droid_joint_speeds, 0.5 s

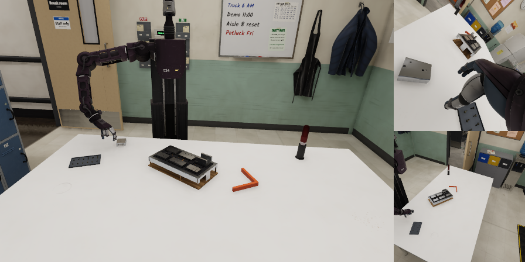R joints 35 84 -97 88 0 31 41, 281 -378 78, 8 8 -99, 54 84 12, 70, tips 13 -2 105, 20 81 105, 5 81 105, -8 34 56, -18 33 50. Torso joints 775. Base. Camera 1562 -135 671, -90 18 -41, 19 98 2

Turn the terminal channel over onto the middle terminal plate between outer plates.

[0.22, -0.10, -0.16, 0.22, -0.86, -0.16, 0.35, 0.13, 0.000, 0.000, 0.000, 0.000, 0.000, 0.000, 0.000, 0.000, 0.000, 0.000, 0.000, 0.000, 0.000, 0.000, 0.000, 0.000, 0.000, 0.000, 0.000]
